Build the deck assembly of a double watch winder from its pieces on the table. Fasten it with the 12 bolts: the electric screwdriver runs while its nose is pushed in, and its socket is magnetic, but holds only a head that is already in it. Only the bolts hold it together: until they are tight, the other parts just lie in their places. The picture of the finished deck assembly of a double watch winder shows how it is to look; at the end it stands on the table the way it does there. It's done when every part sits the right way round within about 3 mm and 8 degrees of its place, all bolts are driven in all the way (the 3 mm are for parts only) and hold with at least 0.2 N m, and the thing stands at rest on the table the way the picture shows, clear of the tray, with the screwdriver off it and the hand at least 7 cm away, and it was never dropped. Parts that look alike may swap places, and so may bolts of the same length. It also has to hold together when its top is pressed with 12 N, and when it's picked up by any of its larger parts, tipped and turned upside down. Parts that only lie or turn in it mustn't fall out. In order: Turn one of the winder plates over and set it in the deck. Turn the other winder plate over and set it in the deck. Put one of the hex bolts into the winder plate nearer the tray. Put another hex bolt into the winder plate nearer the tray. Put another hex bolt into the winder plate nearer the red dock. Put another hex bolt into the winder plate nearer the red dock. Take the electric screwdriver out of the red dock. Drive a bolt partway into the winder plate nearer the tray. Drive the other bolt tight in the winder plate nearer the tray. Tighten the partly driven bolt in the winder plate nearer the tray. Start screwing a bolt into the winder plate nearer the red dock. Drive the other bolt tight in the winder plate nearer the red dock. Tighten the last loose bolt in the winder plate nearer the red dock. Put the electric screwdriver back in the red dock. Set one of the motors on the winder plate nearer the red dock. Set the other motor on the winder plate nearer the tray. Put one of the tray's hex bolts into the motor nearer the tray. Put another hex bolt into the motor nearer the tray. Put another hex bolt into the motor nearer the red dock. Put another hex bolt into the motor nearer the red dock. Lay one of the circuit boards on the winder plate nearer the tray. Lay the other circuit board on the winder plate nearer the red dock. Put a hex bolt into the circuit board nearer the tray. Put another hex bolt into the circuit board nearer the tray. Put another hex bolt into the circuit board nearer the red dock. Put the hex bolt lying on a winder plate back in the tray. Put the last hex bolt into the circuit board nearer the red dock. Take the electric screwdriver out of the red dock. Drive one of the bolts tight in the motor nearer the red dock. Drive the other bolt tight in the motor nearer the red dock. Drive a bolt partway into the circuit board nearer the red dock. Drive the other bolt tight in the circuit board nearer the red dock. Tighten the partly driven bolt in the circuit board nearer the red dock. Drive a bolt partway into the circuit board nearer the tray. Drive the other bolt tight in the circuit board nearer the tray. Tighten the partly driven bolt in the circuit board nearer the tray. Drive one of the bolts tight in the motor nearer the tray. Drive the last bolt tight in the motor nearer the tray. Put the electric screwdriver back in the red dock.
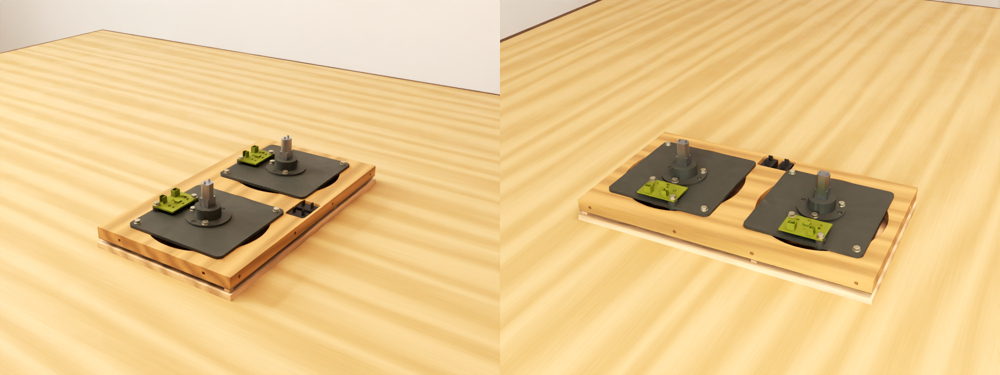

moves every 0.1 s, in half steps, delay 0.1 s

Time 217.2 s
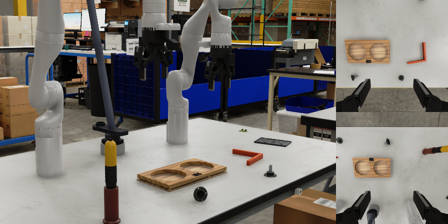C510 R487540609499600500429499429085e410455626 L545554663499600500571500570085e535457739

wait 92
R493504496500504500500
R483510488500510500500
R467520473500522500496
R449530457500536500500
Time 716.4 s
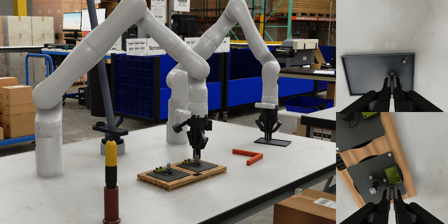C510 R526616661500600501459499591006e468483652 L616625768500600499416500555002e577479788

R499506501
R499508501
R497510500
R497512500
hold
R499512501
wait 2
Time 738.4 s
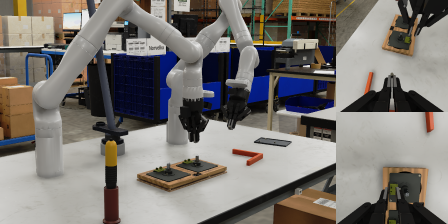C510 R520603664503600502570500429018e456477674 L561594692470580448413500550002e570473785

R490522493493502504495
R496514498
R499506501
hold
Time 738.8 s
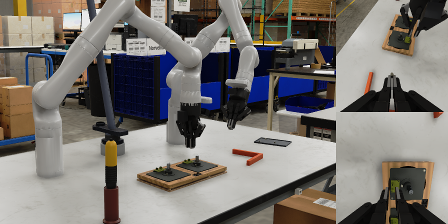C510 R519606663501600499570498428013e457479676 L560594692470580448413500550002e570473785

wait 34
R500502500
R499506496
R496514493
R492524488501502501500
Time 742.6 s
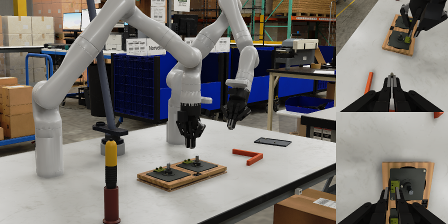C510 R518607663501600499570499428013e457479676 L560594692470580448413500550002e570473785

R492530488
R493530487501502501500
R495526494
R497524497500502500500
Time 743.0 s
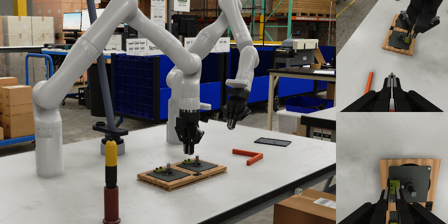C510 R517613661500600500569500428013e460481675 L560594692470580448413500550002e570473785

R499520501
R500514500
R500510500
R500506500
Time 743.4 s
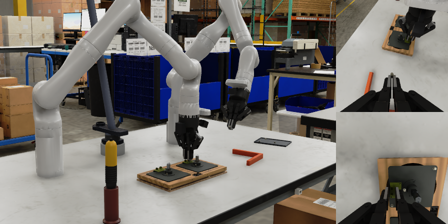C510 R517617661500600500568500427013e462483675 L560594692470580448413500550002e570473785

R499504501
hold
hold
R500500500500500500487
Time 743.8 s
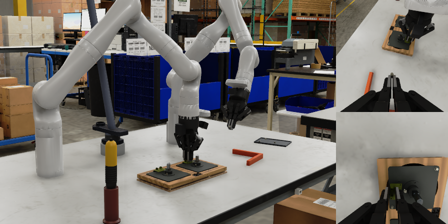C510 R517617661500600500568500427013e462483676 L560594692470580448413500550002e570473785

hold
hold
hold
hold
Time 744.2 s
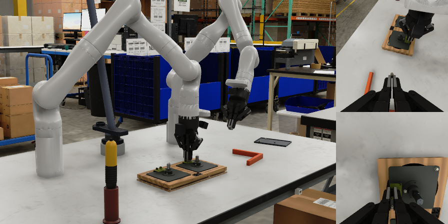C510 R516617661500600500568500427005e462483675 L560594692470580448413500550002e570473785

hold
hold
hold
hold
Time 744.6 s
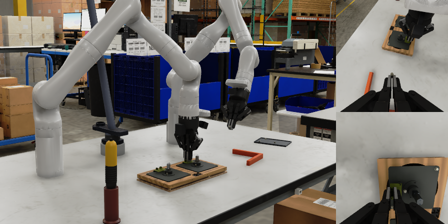C510 R517617661500600500568500427005e462483675 L560594692470580448413500550002e570473785

hold
hold
hold
R499498499
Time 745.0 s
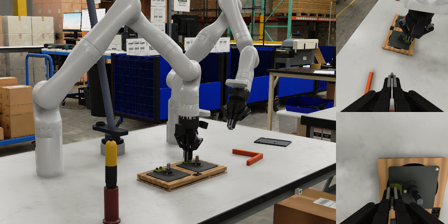C510 R517617661500600500568500427005e462483675 L560594692470580448413500550002e570473785

hold
R500496500499498499500
R500496503
hold
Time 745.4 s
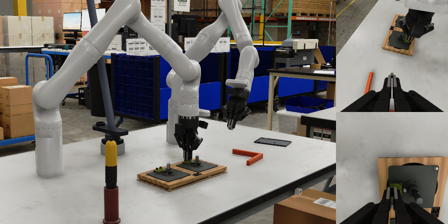C510 R516617661501600499569499428005e461483676 L560594692470580448413500550002e570473785

R500502503500498500500
R500504503
R499504501
R500502500
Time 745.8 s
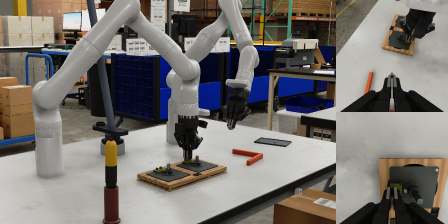C510 R516617661501600499570499428005e461483676 L560594692470580448413500550002e570473785

R500502500
hold
hold
hold
hold
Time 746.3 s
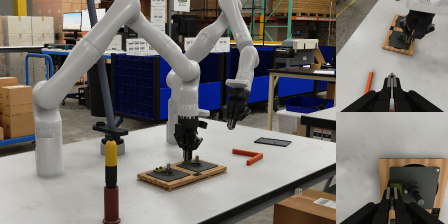C510 R516617661501600499570499428005e462483676 L560594692470580448413500550002e570473785

hold
hold
hold
hold
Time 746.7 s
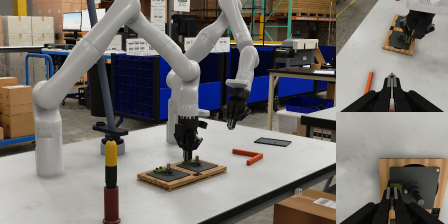C510 R516617661501600499570499428005e462483676 L560594692470580448413500550002e570473785

hold
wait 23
R501498501
hold
hold
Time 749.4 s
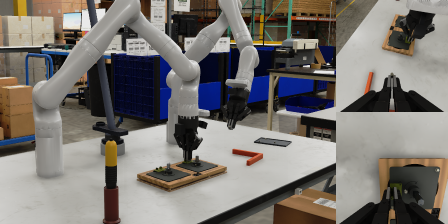C510 R516617661501600499570499428005e462483676 L560594692470580448413500550002e570473785

hold
R501500499
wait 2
R500502500
hold
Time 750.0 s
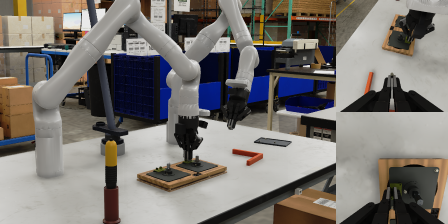C510 R517617661501600499570499428005e462483676 L560594692470580448413500550002e570473785

hold
hold
hold
hold
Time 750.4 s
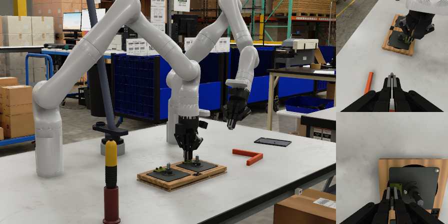C510 R517617661501600499570499428005e462483676 L560594692470580448413500550002e570473785

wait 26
R500500500500500500514
R500500500500500500504
hold
R500498500
R500494500 L501500501501500499500
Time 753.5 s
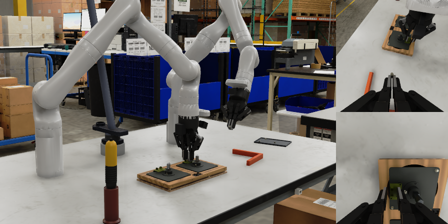C510 R517617661501600499570499428011e462483676 L560594692470580448413500550002e570473785

R500486500 L503498503
R500476500 L501498504
R503462503501498499500 L503498503
R510448505506498497500
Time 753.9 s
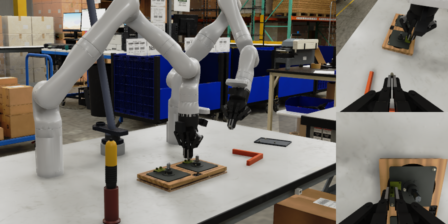C510 R517614661501600500570499428010e459480675 L561594693471581449413501550002e569472785

R529444514514494492500 L500500500
R552446523525490485500
R568450535532486479500
R578450537535484476504e508490432
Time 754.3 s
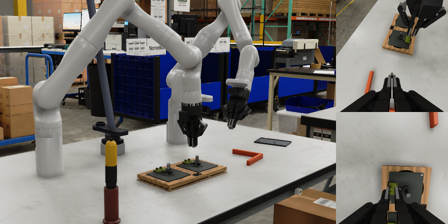C510 R525602665509599513574502433010e457475665 L561594693471581449413501550002e569472785

R579454538536484474500
R579456541538484470500
R578456542538486470497
R574456541536488472500
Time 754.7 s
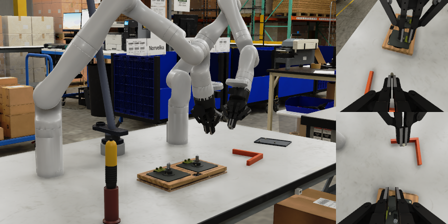C510 R541592674524589539582503443014e460476651 L561594693471581449413501550002e569472785

R565470538529490476500
R550492536520492481500
R531512531512496489500
R520520522506500495500
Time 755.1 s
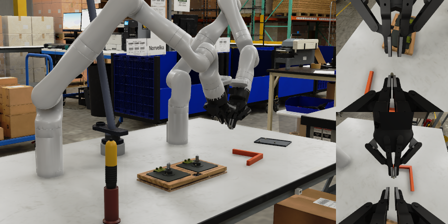C510 R554587682534576556586499449011e465480643 L561594693471581449413501550002e569472785

R511520515
R503514509
hold
hold
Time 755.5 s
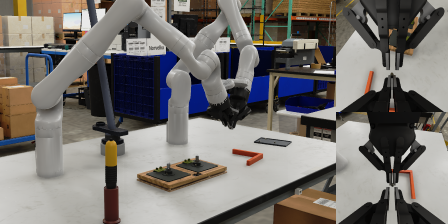C510 R556591685535574557586499449011e467482643 L561594693471581449413501550002e569472785

R500502500
hold
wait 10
R501502501500498500500
R504504504
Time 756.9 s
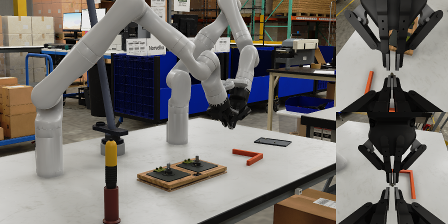C510 R556591685535574557586499449011e467482643 L561594693471581449413501550002e569472785

R505508506
R504508507
R503508506
R503506503
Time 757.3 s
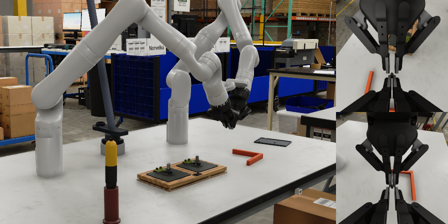C510 R557592686534574557586499450011e469484643 L561594693471581449413501550002e569472785

R501504501
R501502501
hold
hold
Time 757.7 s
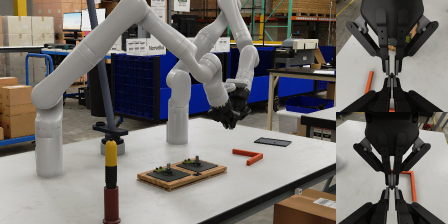C510 R557593686534574557586499450011e469484643 L561594693471581449413501550002e569472785

R500500500500500500489
hold
hold
hold
hold
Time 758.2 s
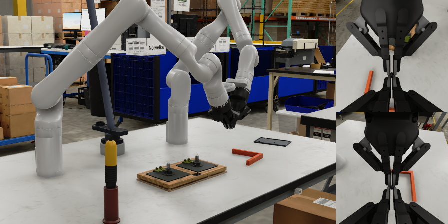C510 R557593686534574557586499450006e469484643 L561594693471581449413501550002e569472785

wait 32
L500500500500502500514
L500500500500502500503
hold
R499500499 L501498501
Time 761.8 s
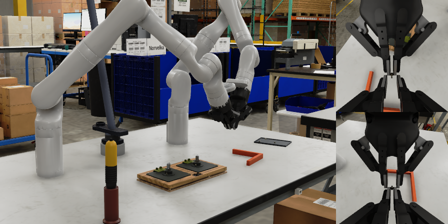C510 R557593686534574557586499450006e469484643 L561594693470581449414501551020e569473785

R497496497 L503496506
R495488488 L508492514
R489478483499498499500 L513488523
R480478475490486493500 L526490536503500500500
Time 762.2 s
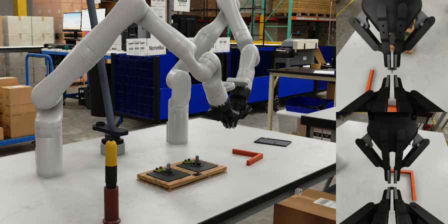C510 R556591684535574557587498450006e467482643 L563592696471581449414501551008e567472788

R470484473481472485500 L538496547507500496500
R463498472471458481500 L549506556510500493500
R460510475461446476500 L552514558513500493500
R458518476460438475500 L557522561516500491500
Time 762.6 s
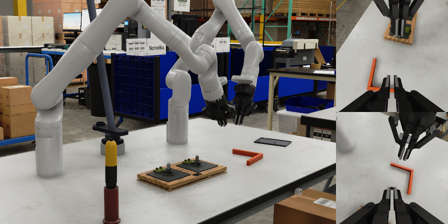C510 R548590678530581551595478480005e463478642 L572593707474585454414501550008e563470791

R458518479460434475500e482486519 L557524561517502489500
R457520477460432477500 L560526562517502489500
R453518478460430480500 L564526563519502491500
R456516473461428482500 L563526565519502491500
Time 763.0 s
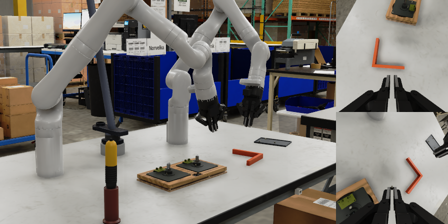C510 R539594673522589539586463536006e459475645 L585598720480591465414501552008e563470789

R454518474464426485500 L563526567517502489500
R453518473465424489500 L564526569517500489500
R456516473466422490500 L564526566517500489500
R456516473469422493500 L563526565517502489500
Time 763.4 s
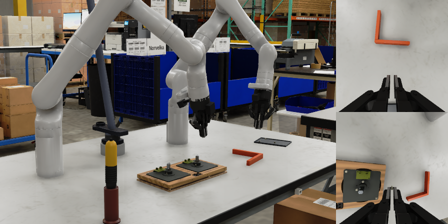C510 R530597667513596525546472584006e456473646 L599604735487596476415501552008e566471788

R454518474470422498500 L563524565517502489500
R454516474473422500500 L564522566519502488500
R454518474474422502500 L564524566520502489500
R454520474477424505500 L564526566519502491500
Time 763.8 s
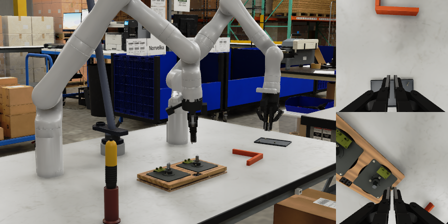C510 R520601661504599510490490599005e455472647 L613609749494599489416501554008e570474786

R465522480483442505500 L559532560516500491500
R479522487488462505500 L549536550515500489500
R489520491494482503500 L530542532510502493500
R497514497497494500500 L515542513
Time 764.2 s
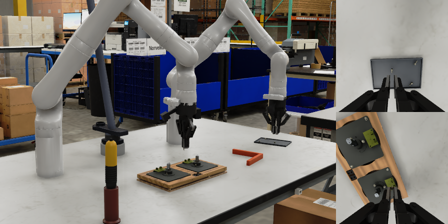C510 R515606658500600501459499591005e456473648 L623618760499600498416500554008e577478785

L504534504503500497500
L500518500
hold
L500502500
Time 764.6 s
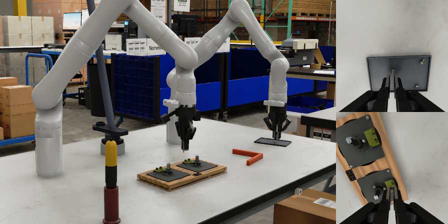C510 R515606658500600501459499591006e457473648 L623621761500600499416500554008e579480784

R500500500 L500500500500500500500
L500500500
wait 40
R504500502 L500502500500504500500
R510502505 L499506501500508500500
R521506508 L497510500500508500500
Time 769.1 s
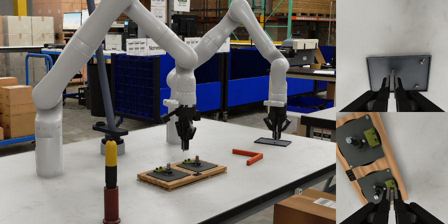C510 R515606658500600501459499591006e457474648 L624621761500600499417501556008e580481784

R532508508 L497514497500508500500
R538512508 L500514497500508500500
R538518511 L500512500
R528522509 L500508500
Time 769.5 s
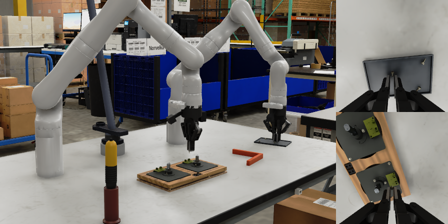C510 R522609660499600501459499591006e463479649 L623624761500600499420500560008e581482784

R515524505
R507522502
R503518500
R500512500
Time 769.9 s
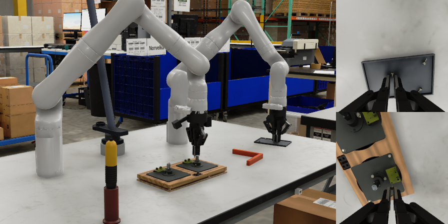C510 R525613661499600501459499591005e467482650 L623625761500600500420501560008e582482784

R499508499 L500504500
R500504500
R500504500
R500504500
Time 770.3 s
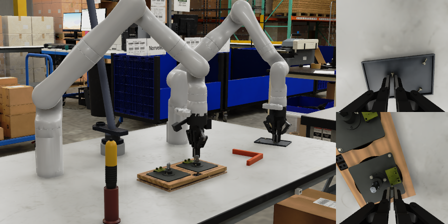C510 R525615661500600501459499591006e467482650 L623625761500600500420501560008e582482784

R500504500
hold
R500504500
hold
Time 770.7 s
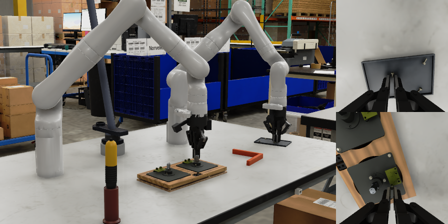C510 R525616661500600501459499591006e468482650 L623625761500600499420501560008e582482784

R501504499
hold
hold
hold
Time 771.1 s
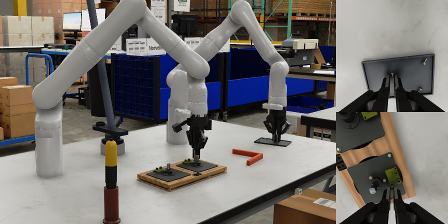C510 R525616661499600501459499591006e468483650 L623625761500600499420500560008e582482784

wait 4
R500502500
R499498501
R497496500
hold
hold
